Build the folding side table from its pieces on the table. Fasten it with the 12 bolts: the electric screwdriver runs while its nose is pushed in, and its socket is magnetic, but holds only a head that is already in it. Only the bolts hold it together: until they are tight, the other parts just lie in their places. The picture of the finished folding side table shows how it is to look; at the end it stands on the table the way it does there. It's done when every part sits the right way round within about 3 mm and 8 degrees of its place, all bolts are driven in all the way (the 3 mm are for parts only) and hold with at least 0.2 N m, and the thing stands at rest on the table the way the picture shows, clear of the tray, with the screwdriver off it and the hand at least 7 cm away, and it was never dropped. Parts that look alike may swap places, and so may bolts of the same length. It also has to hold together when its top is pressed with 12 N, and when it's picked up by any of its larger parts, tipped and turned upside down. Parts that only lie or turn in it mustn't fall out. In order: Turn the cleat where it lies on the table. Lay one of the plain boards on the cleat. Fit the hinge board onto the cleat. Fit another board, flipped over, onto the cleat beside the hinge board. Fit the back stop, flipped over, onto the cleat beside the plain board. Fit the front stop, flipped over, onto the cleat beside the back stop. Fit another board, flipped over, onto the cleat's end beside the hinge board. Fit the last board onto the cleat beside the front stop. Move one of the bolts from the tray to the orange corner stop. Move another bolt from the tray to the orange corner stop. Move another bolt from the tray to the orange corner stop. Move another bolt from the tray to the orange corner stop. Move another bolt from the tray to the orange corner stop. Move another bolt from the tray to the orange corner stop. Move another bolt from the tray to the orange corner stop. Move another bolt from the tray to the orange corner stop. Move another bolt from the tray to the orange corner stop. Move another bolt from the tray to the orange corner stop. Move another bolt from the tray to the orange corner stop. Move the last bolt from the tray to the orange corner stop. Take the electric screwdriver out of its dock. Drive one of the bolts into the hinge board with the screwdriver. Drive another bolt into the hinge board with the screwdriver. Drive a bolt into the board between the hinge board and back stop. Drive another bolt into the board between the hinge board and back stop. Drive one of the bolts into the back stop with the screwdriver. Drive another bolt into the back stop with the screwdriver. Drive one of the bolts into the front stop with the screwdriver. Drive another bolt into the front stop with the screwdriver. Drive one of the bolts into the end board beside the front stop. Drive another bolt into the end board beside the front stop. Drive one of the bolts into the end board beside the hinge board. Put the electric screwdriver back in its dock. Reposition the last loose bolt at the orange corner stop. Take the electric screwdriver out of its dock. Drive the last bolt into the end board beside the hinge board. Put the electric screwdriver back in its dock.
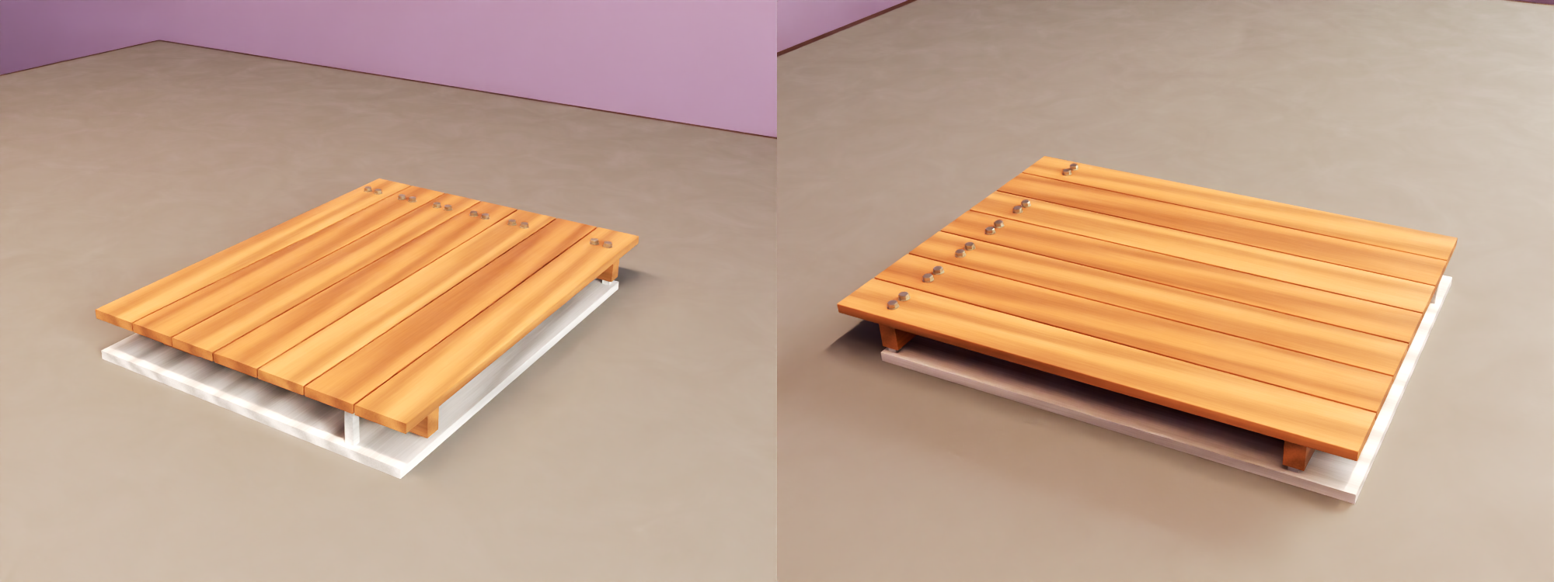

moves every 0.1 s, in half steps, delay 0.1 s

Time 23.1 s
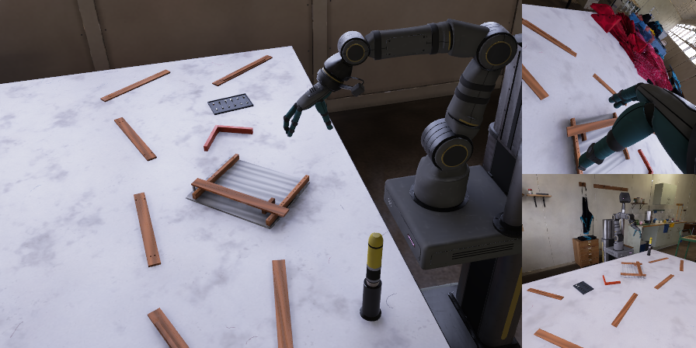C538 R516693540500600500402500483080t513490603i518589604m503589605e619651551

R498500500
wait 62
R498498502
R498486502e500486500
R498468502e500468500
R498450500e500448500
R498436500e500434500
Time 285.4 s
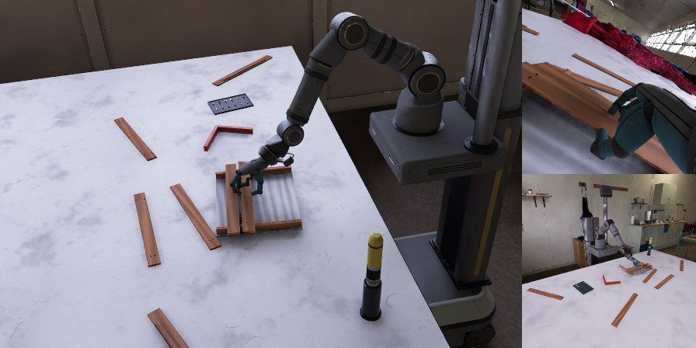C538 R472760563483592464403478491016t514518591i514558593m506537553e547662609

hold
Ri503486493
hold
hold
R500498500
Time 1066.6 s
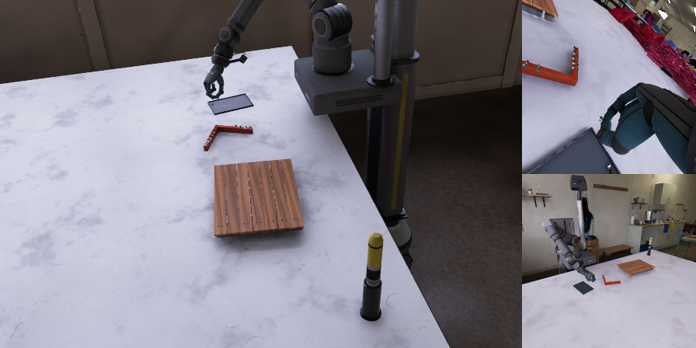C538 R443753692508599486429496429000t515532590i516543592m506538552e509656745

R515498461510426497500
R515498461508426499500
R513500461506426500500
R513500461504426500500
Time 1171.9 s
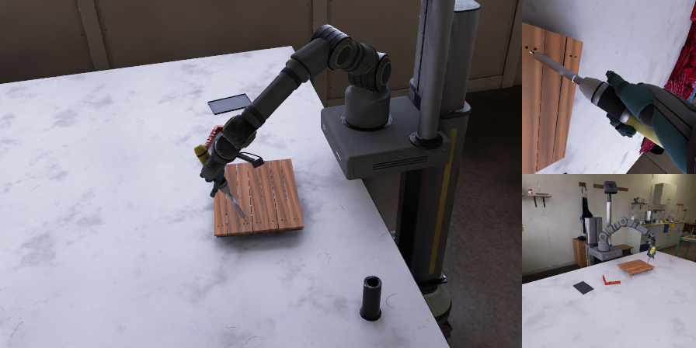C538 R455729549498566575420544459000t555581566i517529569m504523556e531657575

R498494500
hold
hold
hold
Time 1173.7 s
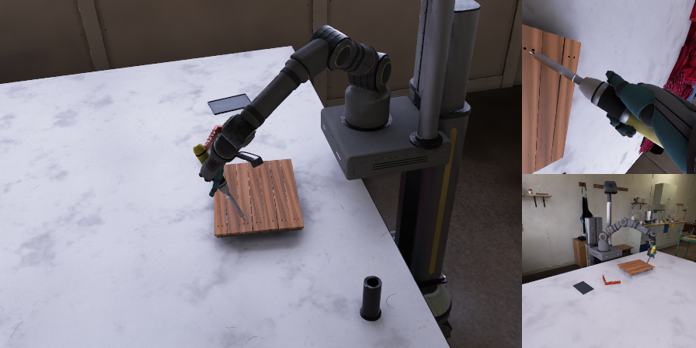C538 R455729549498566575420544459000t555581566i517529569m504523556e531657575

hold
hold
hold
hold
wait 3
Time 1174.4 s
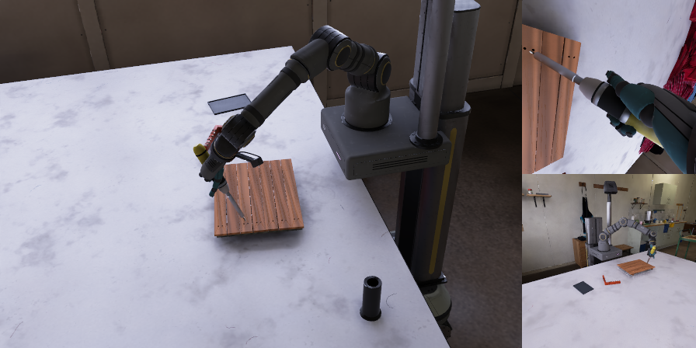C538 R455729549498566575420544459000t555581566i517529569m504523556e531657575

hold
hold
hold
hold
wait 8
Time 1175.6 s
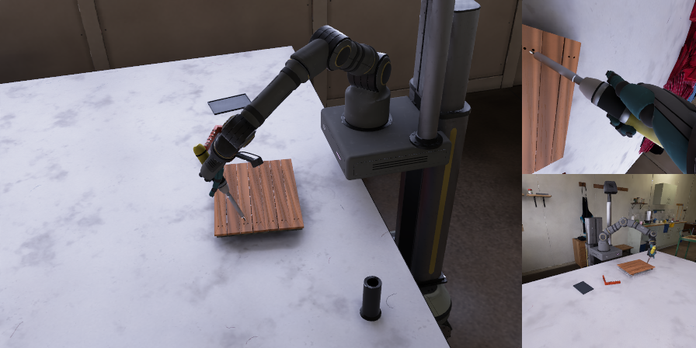C538 R455729549498566575420544459000t555581566i517529569m504523556e531657575

hold
R506500500
R512504499
R514508499
R510508499
R504506500
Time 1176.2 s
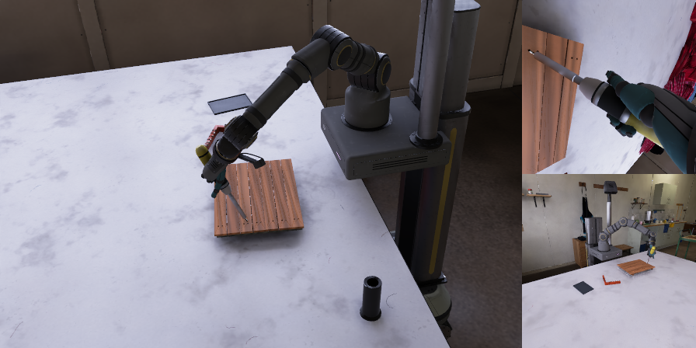C538 R457730549498566575420544459000t555581566i517529569m504523556e532657574

hold
R498504502
hold
R496502502
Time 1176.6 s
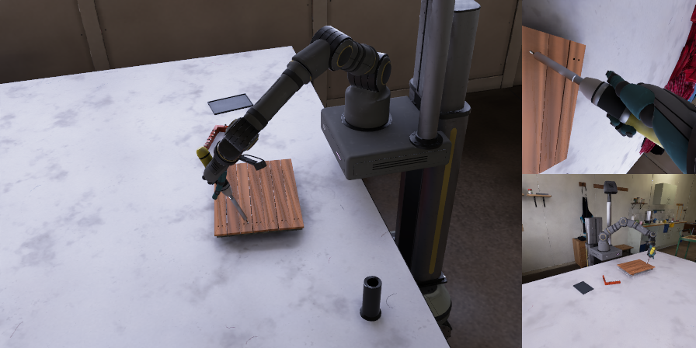C538 R457731549498566575420544459000t555581566i517529569m504523556e532657574

R494500502
hold
R494498504
R496498504
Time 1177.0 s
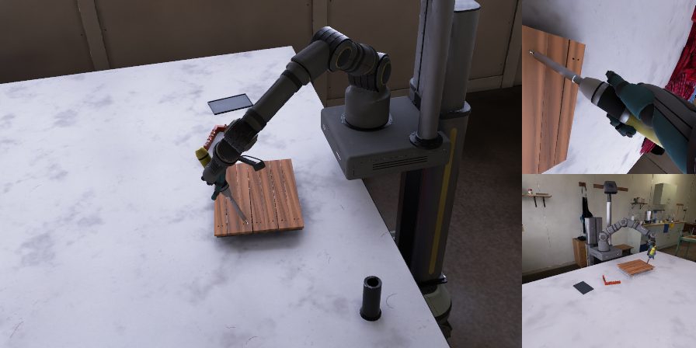C538 R456731549498566575420544459000t555581566i517529569m504523556e531658574

R498498504498500502500
R510490497503500512500
R525482490508500524500
R541476483512500535500
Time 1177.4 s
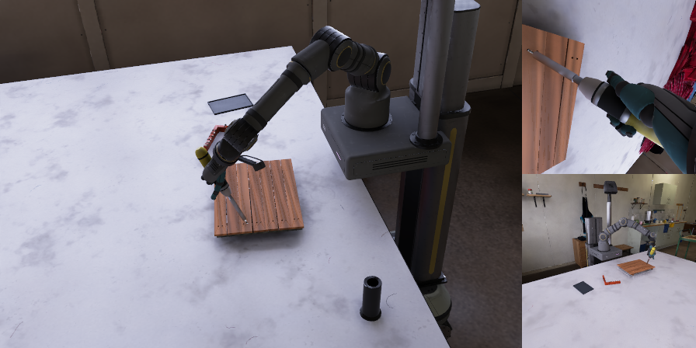C538 R457730549495565576419541459000t555581566i517529569m504523556e533657573

R549474483515500539500
R553476482515500541500
R553480482517500541500
R553484480517500541500
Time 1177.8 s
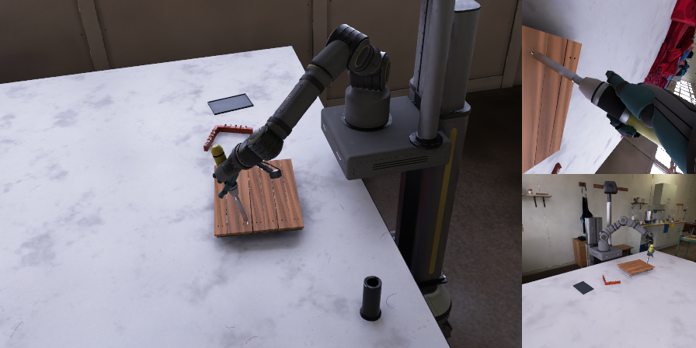C538 R464727546482557581411526462000t555581566i517528569m504523556e544655569

R551488480515500539500
R539490485510500529500
hold
R510496499503500508500
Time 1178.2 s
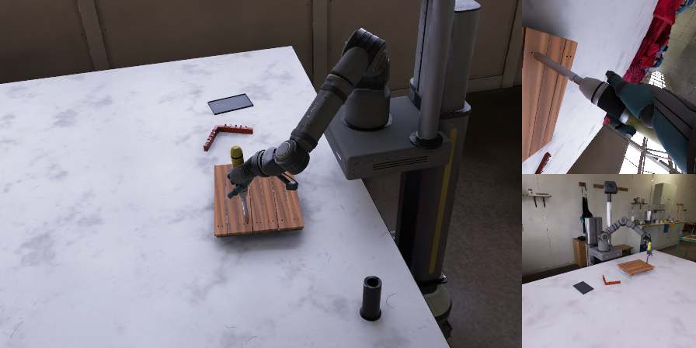C538 R470725543473547584408514463000t555581566i517528569m504523556e550657566

hold
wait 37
R498498500
hold
R496500500
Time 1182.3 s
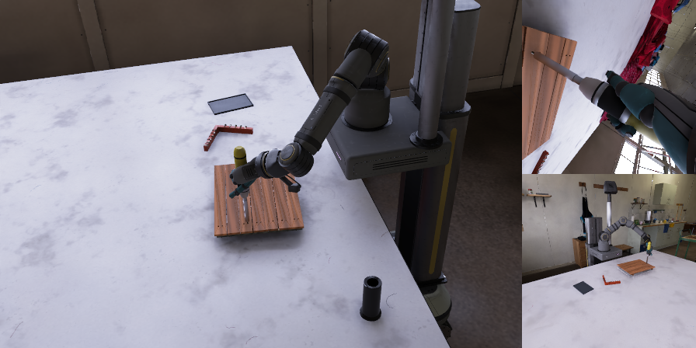C538 R471725543472546584408512463000t555581566i517528569m504523556e552657565

hold
R498502500
hold
hold
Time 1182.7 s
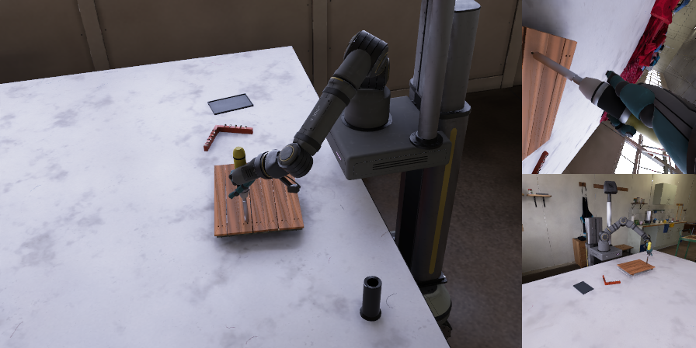C538 R470725543473546585408512463000t555581566i517528569m504523556e551658565

R502500502
R504500502
R506500502
R504500502
R500500504
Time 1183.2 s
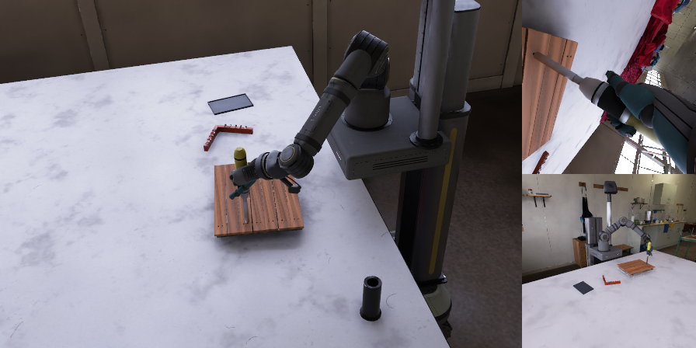C538 R471726543472546584408512463000t555581566i517528569m504523556e552658565

hold
R494500504
R494498502
R492498503
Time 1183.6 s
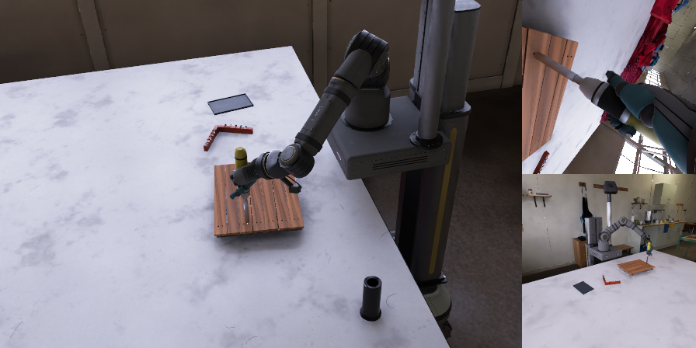C538 R471726543472546584408512463000t555581566i517528569m504523556e552658565

R496498500
R500498500
hold
R502498502
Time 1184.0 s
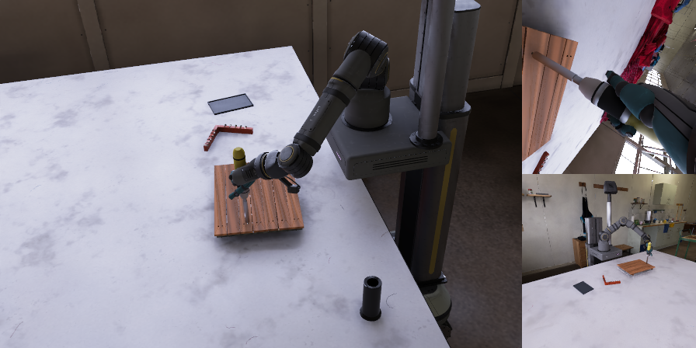C538 R470726543473546584408512463000t555581566i517528569m504523556e551658565

hold
R500498502
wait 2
Re490498505
hold
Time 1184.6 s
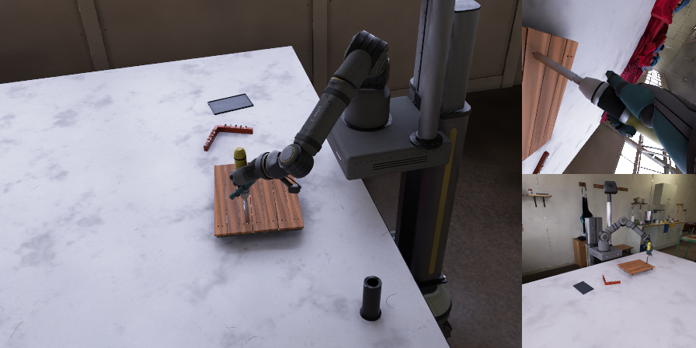C538 R471726543472546584408512463000t555581566i517528569m504523556e552658565

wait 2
R500500502
R500504502
R500506502
R498510502
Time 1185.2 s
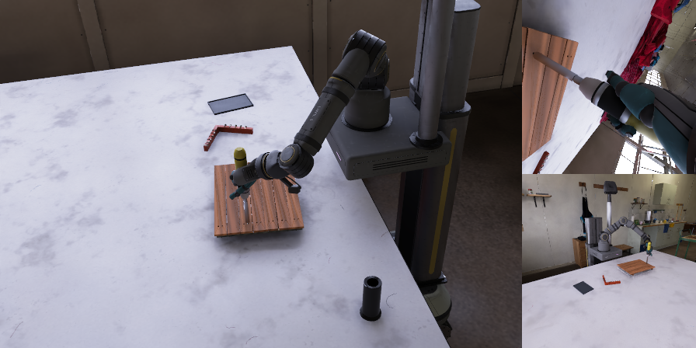C538 R471726543472546584408512463000t555581566i517528569m504523556e551657566

hold
R498506502
Ri501499492
R500504502
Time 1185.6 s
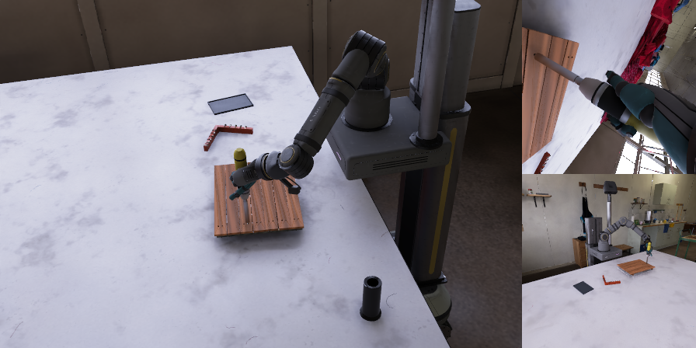C538 R471727543473546584408512463000t555581566i517528569m504523556e550658565

hold
R500506500
Ri500499492
hold
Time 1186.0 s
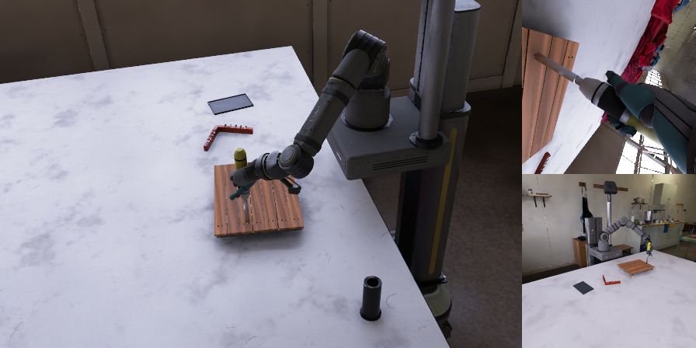C538 R471727543473547584408512463000t555581566i518528568m504522556e550658565

hold
hold
hold
R498506502
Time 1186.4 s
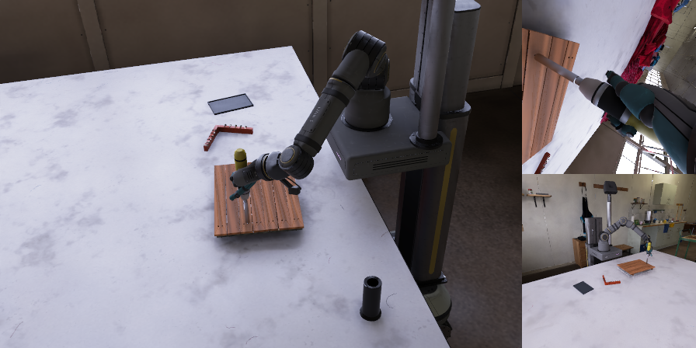C538 R471727543473547584408512463000t555581566i517528568m504522556e550658565

hold
hold
hold
hold
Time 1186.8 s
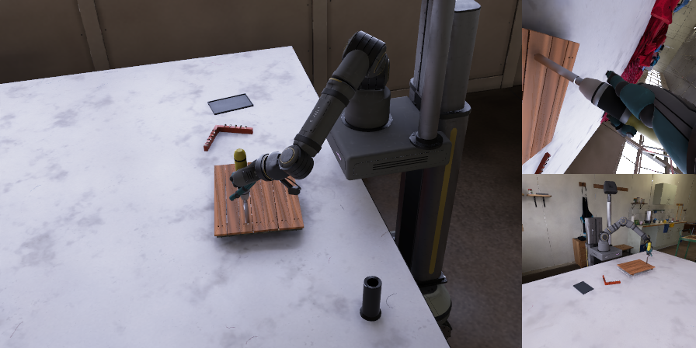C538 R471727543473547584408512463000t555581566i517528568m504522556e550658565

hold
hold
R500506502
hold
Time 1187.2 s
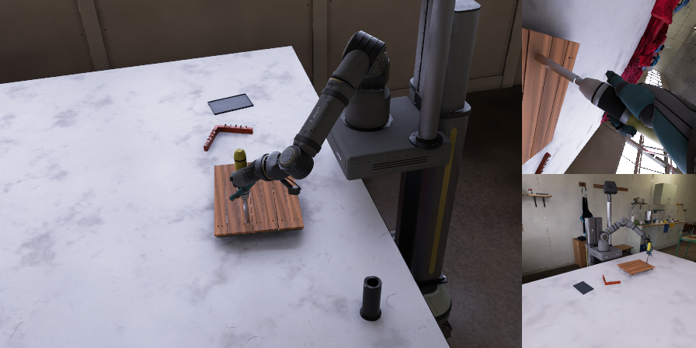C538 R471727543473547584408512463000t555581566i517528568m504522556e550658565

hold
hold
hold
hold
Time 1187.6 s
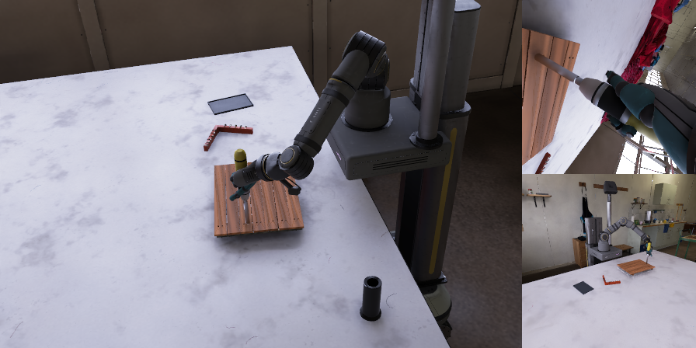C538 R471727543473547584408512463000t555581566i517528568m504522556e550658565

hold
R500506502
hold
hold
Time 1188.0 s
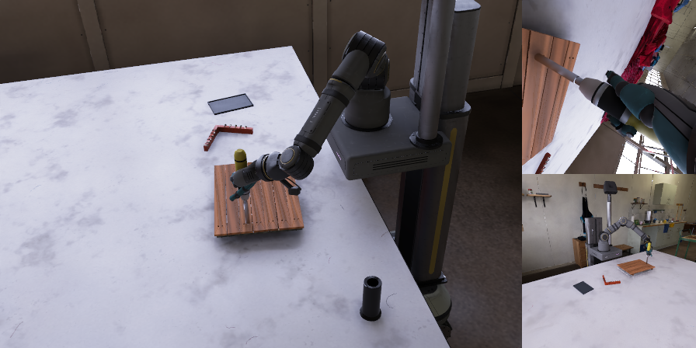C538 R471727543473547584408512463000t555581566i517528568m504522556e550658565

hold
hold
R498506502
hold
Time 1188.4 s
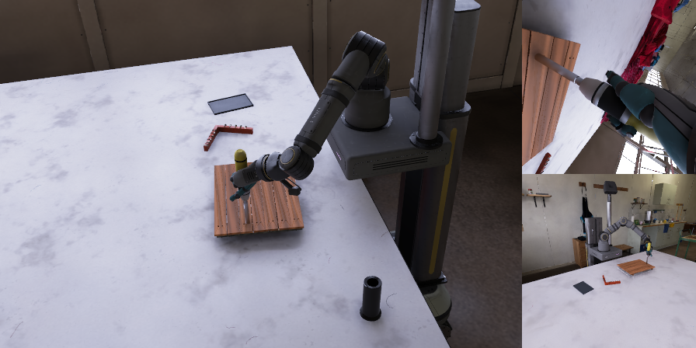C538 R471728543472547584408512463000t555581566i517528568m504522556e550658565

hold
hold
hold
hold
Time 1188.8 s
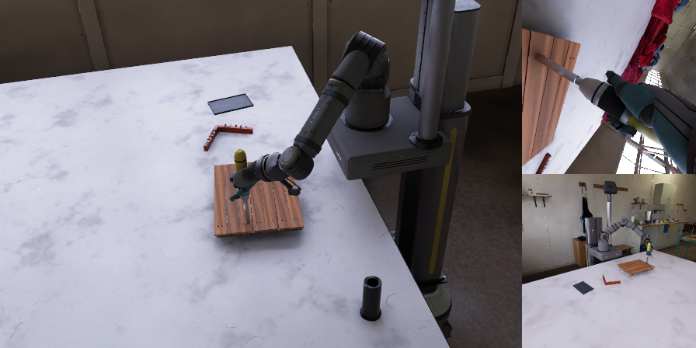C538 R471728543473547584408512463000t555581566i517528568m504522556e550658565

R500506502
hold
hold
hold
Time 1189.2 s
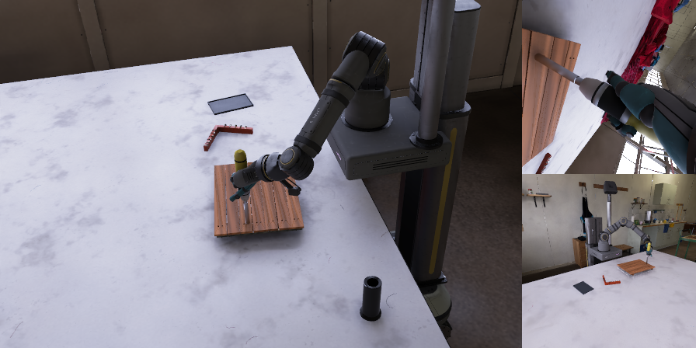C538 R471728543473547584408512463000t555581566i517528568m504522556e550658565

hold
hold
hold
hold
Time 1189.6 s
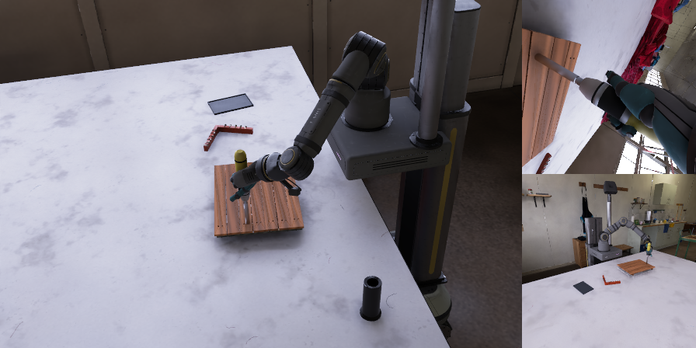C538 R471728543473547584408512463000t555581566i517528568m504522556e550658565

hold
hold
Re484498503
hold
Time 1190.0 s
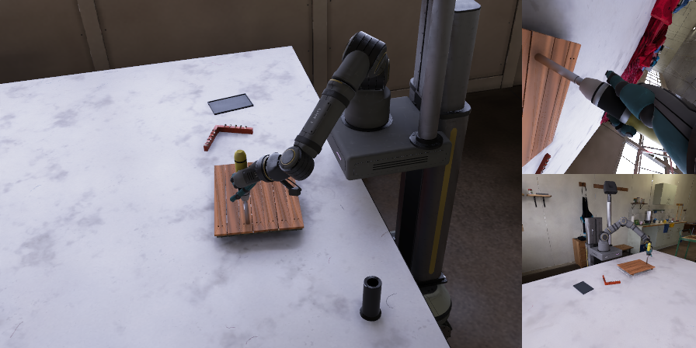C538 R471728543472546584408512463000t555580566i517528569m504523556e550658565

hold
hold
R498506500502500500500
hold
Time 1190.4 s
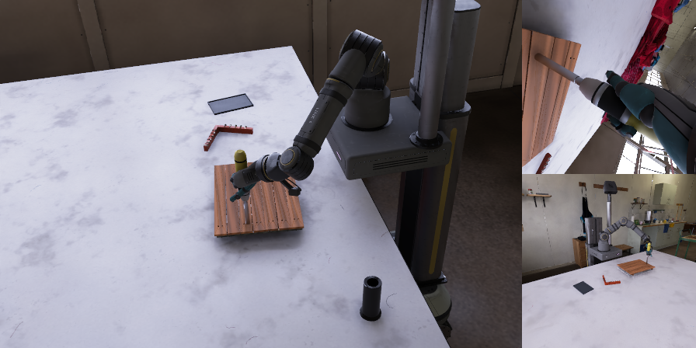C538 R471728543472547584408512463000t555580566i517528569m504522556e549658566

R498506502504500498500
R500504502
hold
R500506502502500500500
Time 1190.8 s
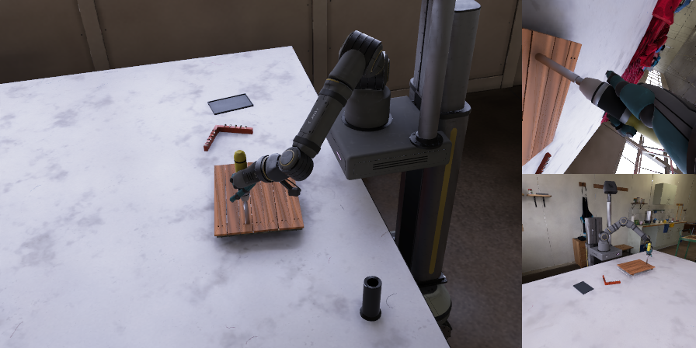C538 R471728543473546584408513463000t555581566i517528568m504522556e548658566

hold
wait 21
R498504502
R498498502
R498496506498500500500
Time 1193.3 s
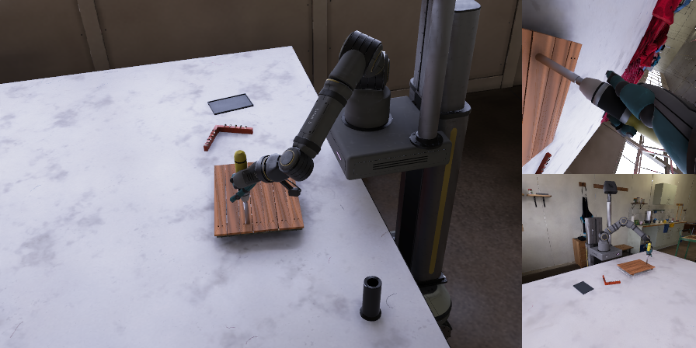C538 R471728543473546584408513463000t555581566i517528568m504522556e548658566

R503500520486500503500
R506508536472500506500
R511514547462500509500
R512518551459500511500
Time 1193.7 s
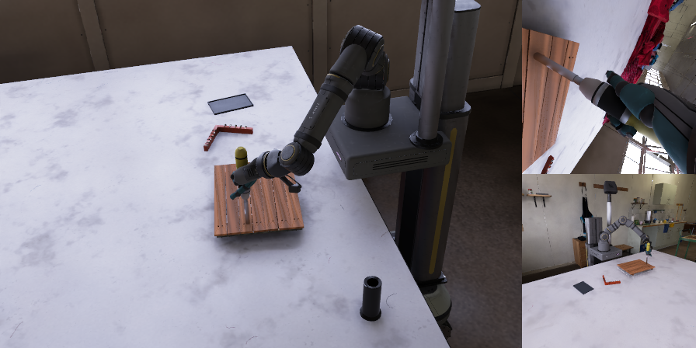C538 R471729547471554579408506462000t555581566i517528568m504522556e550653569

R510522551457500511500
R509524549457500509500
R509524545460500507500
R509522539466500506500
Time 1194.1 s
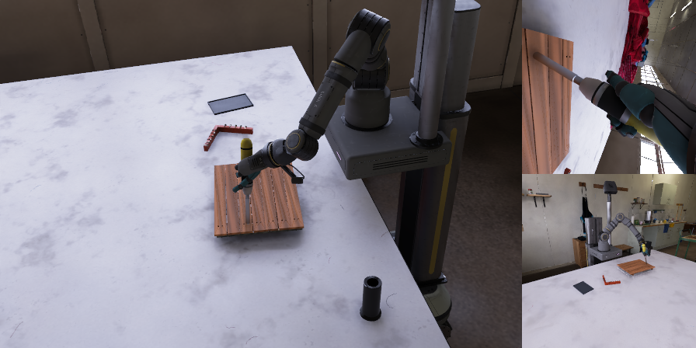C538 R473732553468568566408494462000t555580566i517528568m504522556e553648573

R508514528476500506500
R505504520486502503500
R501492514
R501482512
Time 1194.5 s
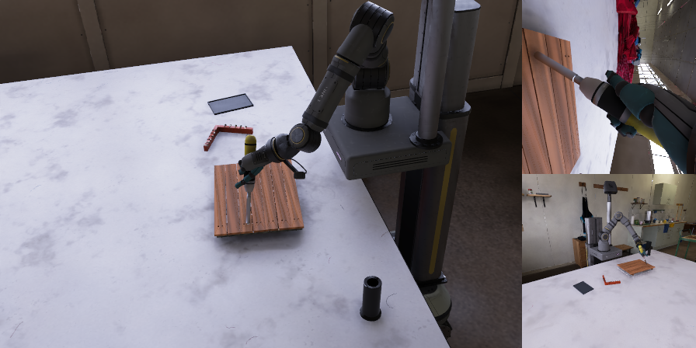C538 R474734557466575557408486464000t556580566i517528568m504522556e556644577

R501472512498500500500
R501468512
hold
hold
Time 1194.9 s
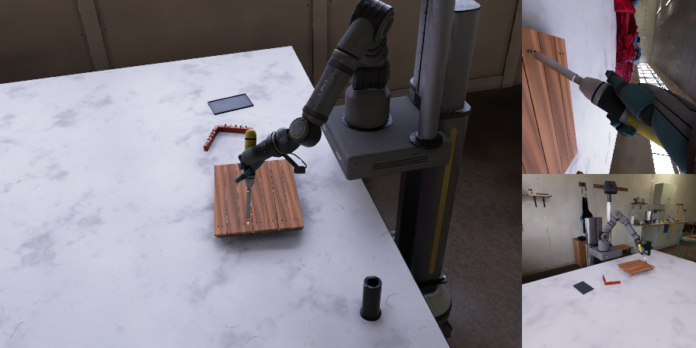C538 R474730558466575557408486464000t556580566i517528568m504522556e556642579

hold
hold
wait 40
R498494506500502498500
R499490518504506494500
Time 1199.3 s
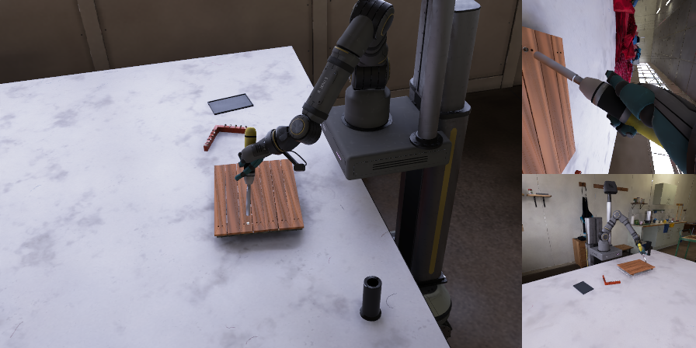C538 R474730558466575557408486464000t556580566i517528568m504522556e556641581

R498486536509512485500
R496480562514522473500
R494480583517528461500
R493482599517534451500
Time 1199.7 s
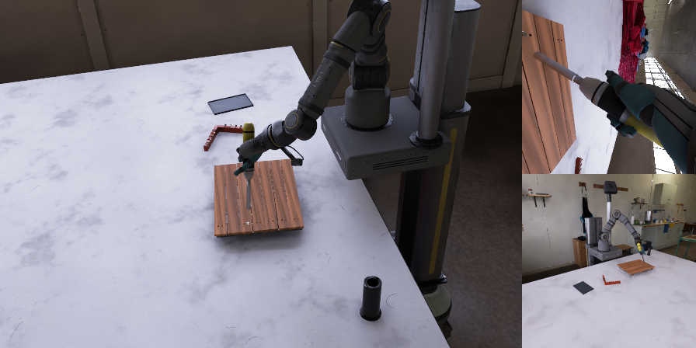C538 R474727566480574564404498472000t556580566i517528568m504522556e554639584

R493490609512534445500
R492498615508534441500
R492508623500532440500
R491518629492530438500
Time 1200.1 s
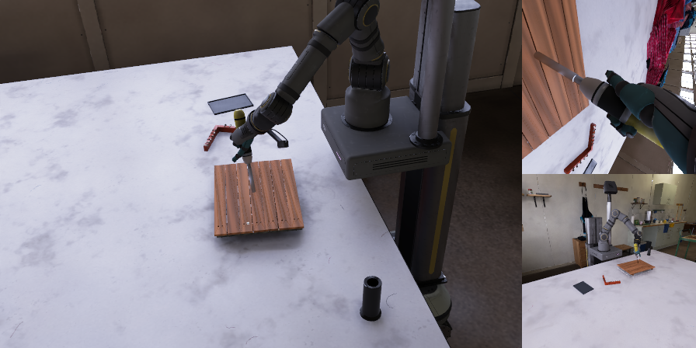C538 R475726581509571569404524488000t556580566i517528568m504522556e549638588

R493526633484528441500
R495534635476524443500
R497538637469522450500
R499542636461520455500
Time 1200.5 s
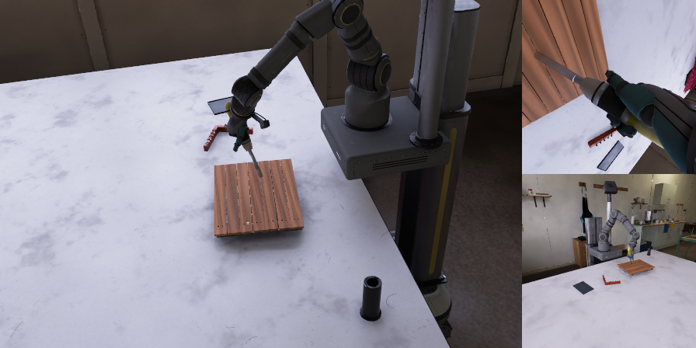C538 R475731601541568560415553499000t556580566i517528568m504522556e540639594

R499542638455518463500
R497540638452518471500
R498534640449516481500
R500526640447516492500
